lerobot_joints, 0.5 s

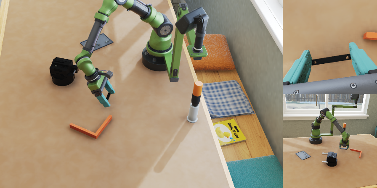R joints -14 43 26 97 -12 72 32, 275 287 43, -47 17 -87, 34 94 0, 74. Camera 364 1585 1354, -13 -70 -70, -99 14 4
{"j1.pos": -14.1, "j2.pos": 42.5, "j3.pos": 26.4, "j4.pos": 97.0, "j5.pos": -12.0, "j6.pos": 71.6, "j7.pos": 31.7, "grip.pos": 79}

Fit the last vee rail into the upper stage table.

{"j1.pos": -5.2, "j2.pos": 32.3, "j3.pos": 22.5, "j4.pos": 96.5, "j5.pos": -3.2, "j6.pos": 76.2, "j7.pos": 39.8, "grip.pos": 69}
